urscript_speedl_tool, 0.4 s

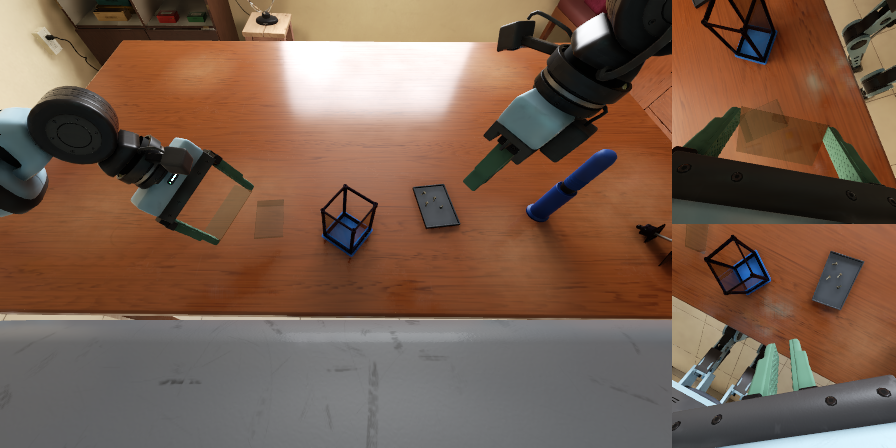R 195 281 236, -21 98 0, 77 17 61, 15. L -184 384 247, 50 86 0, -48 28 -83, 99. Base. Head 0 60. Camera 1279, 0 87 50, 100 0 0

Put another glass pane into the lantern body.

speedl(in_tool([0.153, -0.118, 0.021, 0.66, 0.33, 0.88]), a=5) # right
rq_move(220) # right
speedl(in_tool([0.092, -0.070, 0.009, 0.25, 0.23, 1.22]), a=5) # left
rq_move(58) # left
set_base([0.000, 0.000, 0.000])
set_head([0.00, 0.00])
